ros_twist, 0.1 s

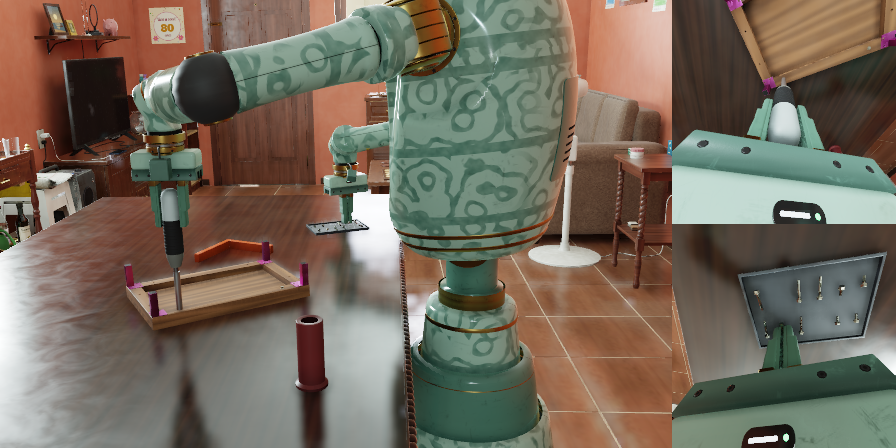R 424 -447 16, -1 1 -100, 71 71 0, 2. L 472 277 192, 1 -1 -100, -95 -30 0, 32. Base. Camera -227 1250 483, 36 -90 -26, -93 -37 -3

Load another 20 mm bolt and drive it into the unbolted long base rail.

right_twist: {linear: {x: -0.001, y: 0.033, z: 0.083}, angular: {x: 0.04, y: -0.02, z: 0.21}}
right_gripper: {position: 0.000}
left_twist: {linear: {x: 0.000, y: 0.000, z: 0.000}, angular: {x: 0.00, y: 0.00, z: 0.00}}
left_gripper: {position: 0.022}
cmd_vel: {linear: {x: 0.000, y: 0.000}, angular: {z: 0.00}}
